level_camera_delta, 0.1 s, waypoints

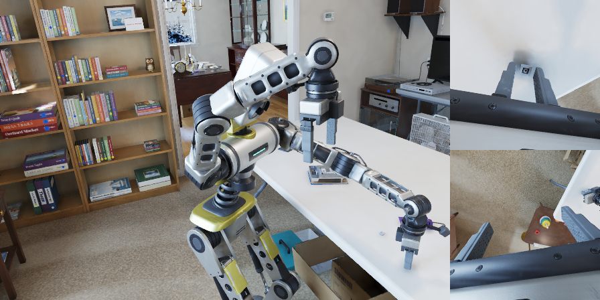R 194 303 735, 1 100 0, 63 -1 78, 110. L 539 800 915, 0 100 0, -54 0 -84, 30. Base. Camera 1580, -3 37 93, 100 8 0

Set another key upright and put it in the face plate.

R500500500500499499500 L500500500500501500484
